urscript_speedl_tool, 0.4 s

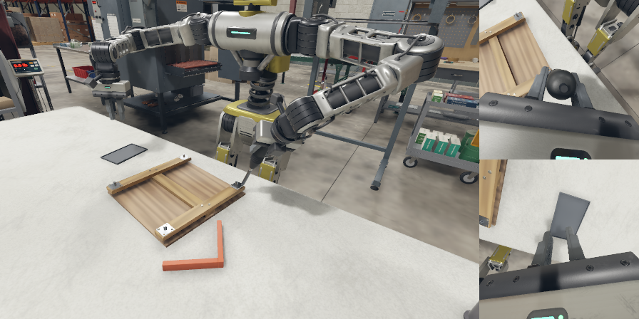R -421 308 845, 0 100 0, -100 0 0, 24. L 72 311 622, -32 72 62, 95 25 20, 36. Base. Camera 481, 2 48 88, 100 -4 0

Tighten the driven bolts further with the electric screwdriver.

speedl(in_tool([0.000, 0.000, 0.000, 0.00, 0.00, 0.00]), a=5) # right
rq_move(200) # right
speedl(in_tool([0.024, -0.007, -0.032, 0.01, 0.02, 0.00]), a=5) # left
rq_move(195) # left
set_base([0.000, 0.000, 0.000])
